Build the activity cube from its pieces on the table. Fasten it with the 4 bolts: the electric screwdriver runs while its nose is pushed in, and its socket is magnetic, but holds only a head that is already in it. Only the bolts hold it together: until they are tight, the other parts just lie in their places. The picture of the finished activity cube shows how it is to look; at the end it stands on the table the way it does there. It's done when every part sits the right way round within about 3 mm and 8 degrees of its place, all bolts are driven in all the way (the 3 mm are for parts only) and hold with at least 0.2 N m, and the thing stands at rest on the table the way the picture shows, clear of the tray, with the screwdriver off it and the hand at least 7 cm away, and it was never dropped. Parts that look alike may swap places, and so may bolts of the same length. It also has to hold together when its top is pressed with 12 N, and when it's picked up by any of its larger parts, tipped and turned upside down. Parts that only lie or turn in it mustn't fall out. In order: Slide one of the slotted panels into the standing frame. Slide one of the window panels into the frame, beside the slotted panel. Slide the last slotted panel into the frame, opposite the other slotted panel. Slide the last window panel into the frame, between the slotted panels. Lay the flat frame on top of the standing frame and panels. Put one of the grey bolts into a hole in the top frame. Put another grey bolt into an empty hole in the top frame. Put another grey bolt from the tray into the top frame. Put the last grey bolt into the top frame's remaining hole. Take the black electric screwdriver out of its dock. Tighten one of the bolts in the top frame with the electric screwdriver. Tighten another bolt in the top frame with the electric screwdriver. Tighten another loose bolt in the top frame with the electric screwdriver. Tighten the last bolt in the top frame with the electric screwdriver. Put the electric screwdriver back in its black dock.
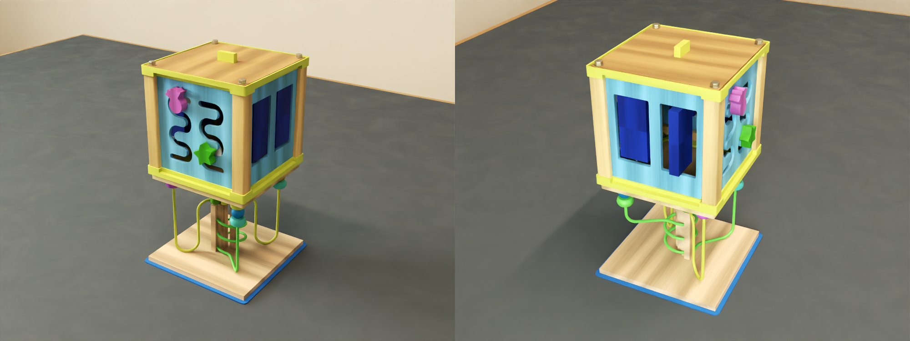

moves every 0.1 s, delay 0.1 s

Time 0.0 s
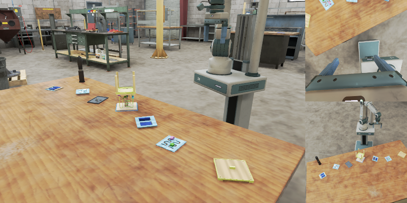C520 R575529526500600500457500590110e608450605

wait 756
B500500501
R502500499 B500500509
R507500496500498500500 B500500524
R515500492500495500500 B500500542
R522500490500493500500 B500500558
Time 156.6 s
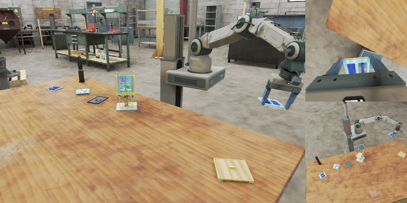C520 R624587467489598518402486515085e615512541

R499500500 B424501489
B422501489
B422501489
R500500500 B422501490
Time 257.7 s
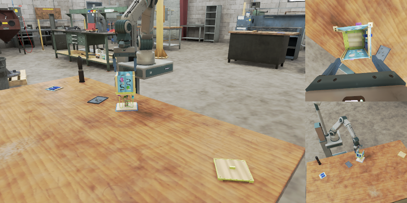C520 R463570555500600500400500491098e496472626

R497492502500502500500
R490491506500505500500
R481495511500509500504
R471500516500514500500
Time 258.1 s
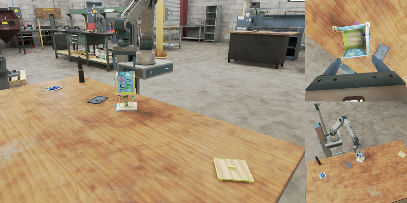C520 R462568556500600500400500494096e496471628

R464506520500518500500
R458511524501521501500
R454515526501522501500
R452516527500522501500
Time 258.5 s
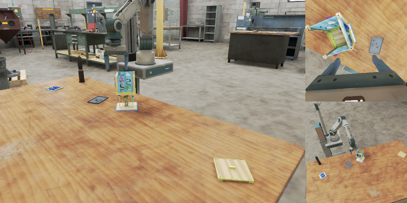C520 R448570564500600500402500518100e492470628

R451515527500522501500
R452515527500523501500
R452516527500523501500e481510489
R451515527500522501500
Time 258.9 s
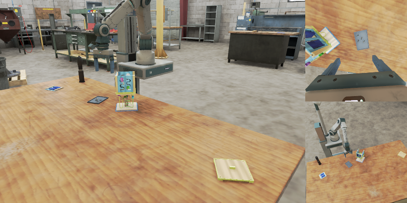C520 R428576575499600500412499548100e484472625

R450514527500522501500
R450513528500523501500
R451514530500523501500
R452515530500522501500
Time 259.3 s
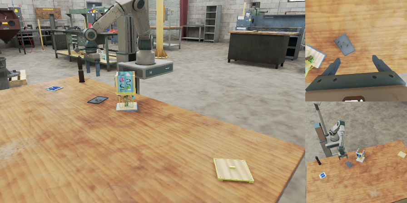C520 R408582586498600501432498574100e474477621

R452515529499522501500
R452515526499522501500e470521492
R453515525500523501500
R454515525500523502500
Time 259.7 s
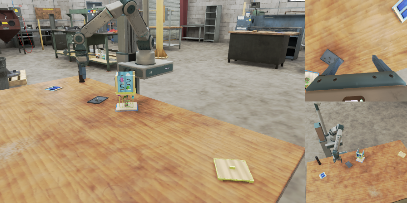C520 R388588598498600501459498591100e462484618

R453515526499522502500
R452515526499522502500
R452515525499522501500
R451514526500523501500
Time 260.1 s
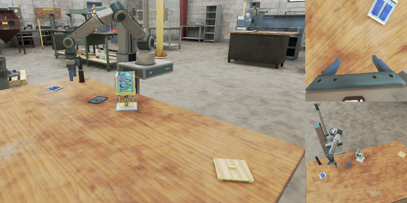C520 R369595608496600502490498599100e447494617

R452514528499522501500
R454515527499522502500
R460517524499520502500
R468519519499516501500
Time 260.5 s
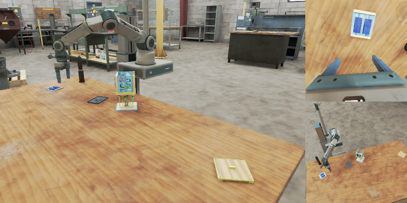C520 R349601619496600502522499598100e432506620

R477520514499511501500
R486519509500507501500
R493516504e494515500
R497511502
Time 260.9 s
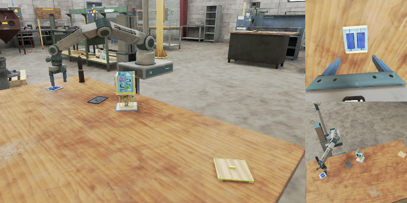C520 R339609625495600502539500592100e422515624

R499506502
R500502501
R500501500
hold
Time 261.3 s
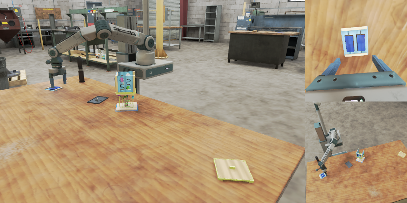C520 R338612625495600503540500592100e421518624

hold
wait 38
R500501500500501500497
R500503500
R499506500
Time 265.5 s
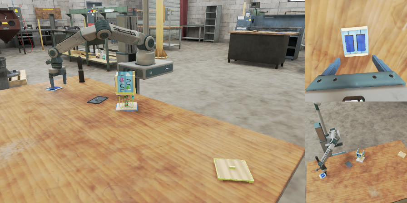C520 R338612625495600503540500592097e421518624

R500510501
R500512502
R501511502
R500508502500500501503
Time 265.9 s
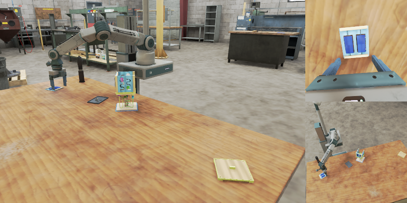C520 R338616626495600503541500591097e420521624

R500505501
R500503500500500500496
R500502500
hold
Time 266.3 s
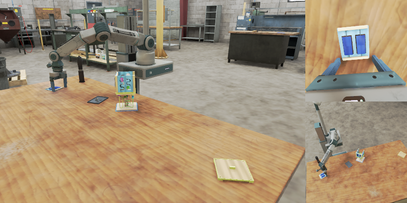C520 R338618626494600503541500591095e420522624

R500500500500500500497
hold
R500500500500500500497
hold
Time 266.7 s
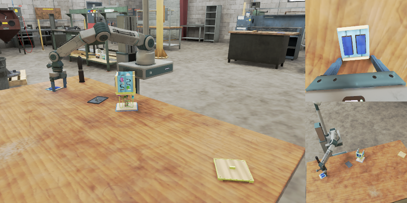C520 R338619626494600503541500591092e420522624

R500500500500500500497
hold
R500500501500500500497
hold
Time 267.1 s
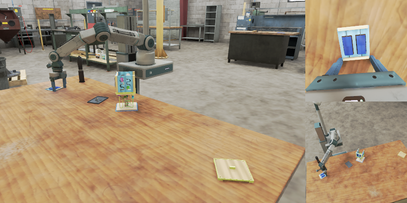C520 R338619626494600502541500591085e420522624

R500500500500500500497
R500500500
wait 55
R500499500
R500495500
R500490500
R500480500
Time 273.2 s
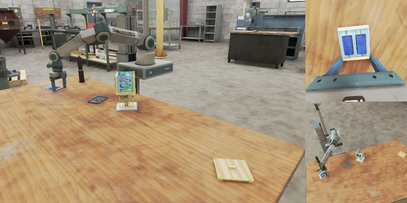C520 R338618626495600502540500591085e420521624

R499470501500499499500
R500457502500498497500
R501447502500498496500e505477505
R501443500500497496500
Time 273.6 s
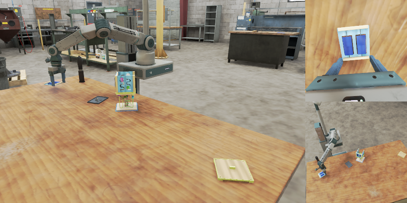C520 R337606627496600502539499592085e421515626

R501444498501497496500
R502446500501497496500
R503445500500497496500
R503445500500497496500
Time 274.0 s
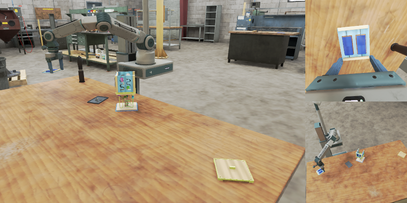C520 R338583626501600503535497593085e423506629

R500444501500497496500
R499445500500497496500
R501447497500497496500
R509451495500497495500e495496512
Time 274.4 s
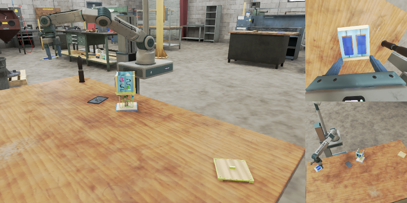C520 R338560626507600503531495595085e422499635

R517455492500497495500
R528462486499496495500
R537470480499496495500
R545481477500497495500
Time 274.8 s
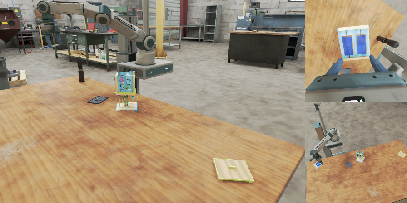C520 R345542623513599503526493596085e423495638

R547490477500497496500
R550496477500497496500
R551499475500497495500
R551500473500497495500e539484487
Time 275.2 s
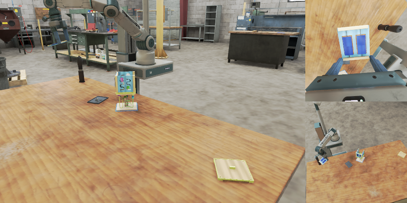C520 R366536613520598504521492598085e442483631

R551501472499497496500
R552501473499497496500
R552501476500497496500
R552500477500497496500
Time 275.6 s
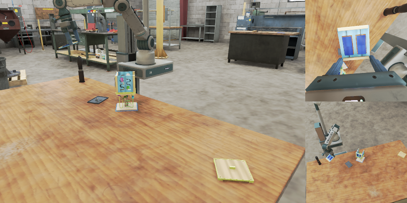C520 R388537602525597504516492598085e458476628

R552498476499497495500
R553497475499497495500
R552498474500497496500e530492500
R551500473500497496500
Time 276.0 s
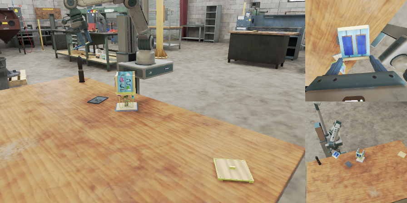C520 R406537593530595504512492599085e467472629

R550500473499498496500
R550500474499498495500
R551499474499497495500
R552499474499497496500
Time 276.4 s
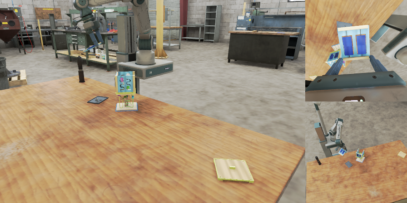C520 R427537582535594504508492599085e478469629

R551498475498497496500e522498501
R551498475499497496500
R550500473499497496500
R550501472499497496500
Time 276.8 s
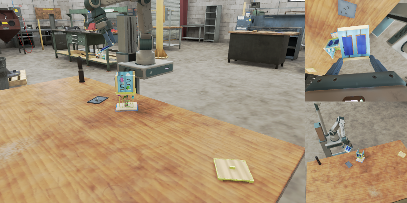C520 R449536572540592505503493600085e487469630

R550500473498498495500
R550499474499498495500
R548498474499498496500
R549501475498497496500
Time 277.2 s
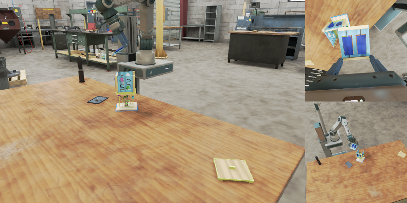C520 R469536561545589505499495600085e493470628

R550506478498497495500
R546513480498497495500
R540521481498497495500e514513488
R528532484498497495500
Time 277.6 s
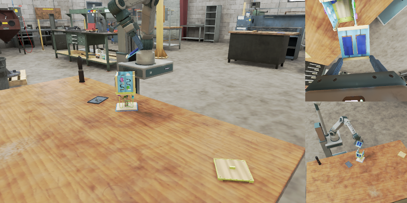C520 R489539552550586505495497600085e498473626

R518539489498498496500
R509538495499499496500
R505532498499499497500
R502522499
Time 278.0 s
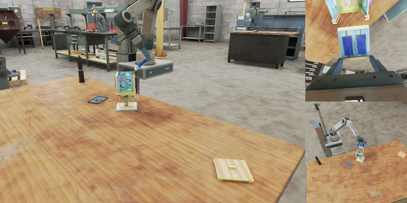C520 R498553547556583506491499600085e501479620

R502513499
R501505499
hold
hold
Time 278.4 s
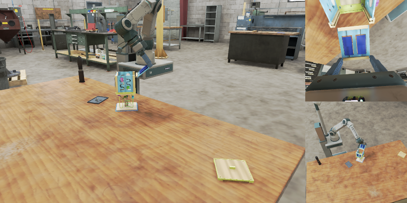C520 R499560546557582505491500600085e501481617

hold
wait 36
R498500500500499501500
R496499500499499502500
R495498500499500508500
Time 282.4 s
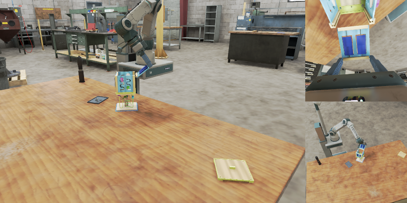C520 R498560546556583506490500599085e501481617

R495496500499500514500
R497495500498500519500
R496495499498500520500
R495495499498500521500
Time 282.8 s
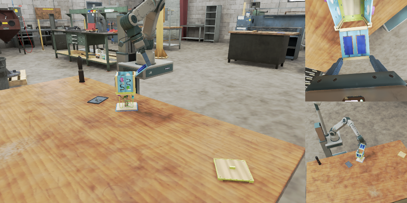C520 R496558546535594503490500600085e509479622

R494496499498500522500
R494496500498500522500e530502511
R494496500498500522500
R494497500498500522500
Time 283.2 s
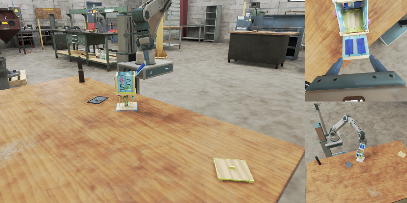C520 R494556546509600501490500600085e517478625

R494497500498500522500
R494497500498500522500
R494497499499500522500
R493497499498500521500
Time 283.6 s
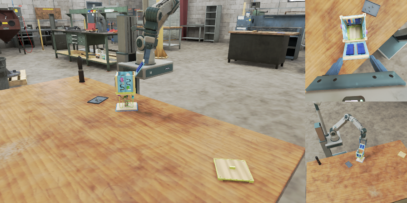C520 R492555546479598498490500600085e529481629

R493497500498500520500
R495495500499500516500
R498494500499500510500
R499490500499500505500
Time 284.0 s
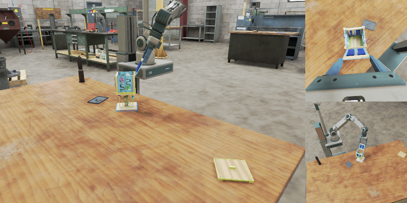C520 R490553545455589496490500600085e540488632

R500487501500500502500
R499489500
R497495499500500500497
R496499499500500500500
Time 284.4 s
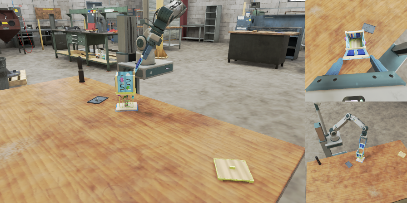C520 R490549546453588496490500600084e540487632

R496501500
hold
hold
hold
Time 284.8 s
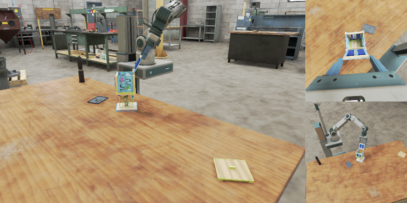C520 R488550545453588496490500600084e539487632

hold
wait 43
R499500500499500499490
R497501501497500497490
R497502501497500497490
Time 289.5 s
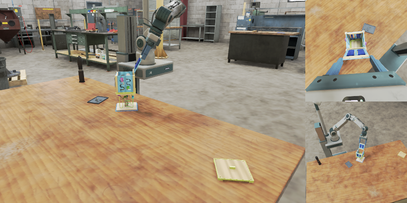C520 R488550545454589495490501600084e539487632

R498504501
R500504500
hold
hold
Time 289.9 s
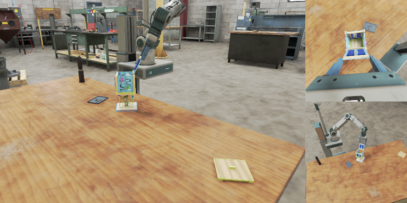C520 R487551546456589493490503599084e539486633

R500500501
R500500501501500500500
R500501500503500500500
R500501498503500500500
hold
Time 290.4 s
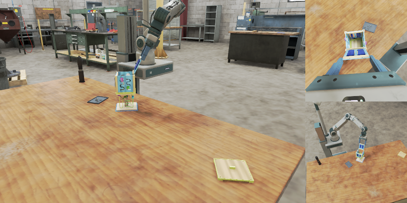C520 R488551546456589494490502599084e538486632

R501500499501500500500
hold
hold
hold
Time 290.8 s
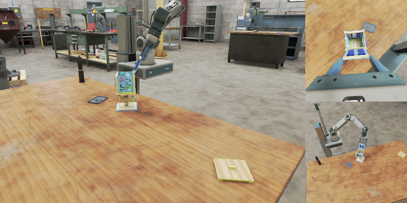C520 R488551545455589496490499600084e538487631

hold
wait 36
R498499500500500496500
R495497499500500491500
R491496498501500486500
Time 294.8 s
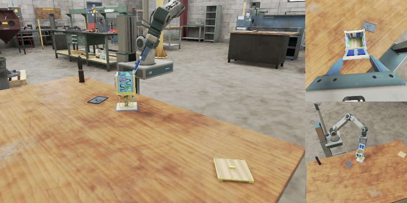C520 R487551545458591496490500600084e537486631

R489497498502500484500
R488498499502500483500
R488498500501500483500
R487498499501500484500
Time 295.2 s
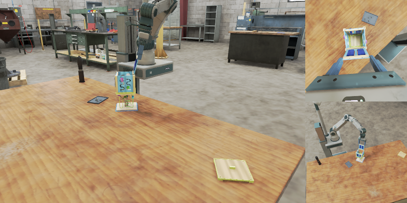C520 R483550545480598498490500600084e526481628

R487499498501500486500
R489500498501500488500
R491501499500500491500
R494501500500500495500
